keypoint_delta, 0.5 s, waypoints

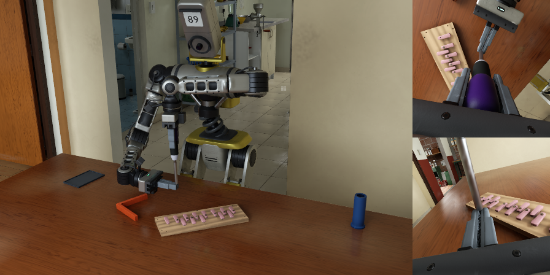R -132 742 1594, 93 6 -37, -37 0 -93, 2. L -127 572 1591, 0 100 0, 20 0 98, 34. Base. Camera 829, -1 33 94, 100 2 0

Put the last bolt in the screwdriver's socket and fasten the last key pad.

R500498500502498504499498496 L501496500497500491501500511 B500500500
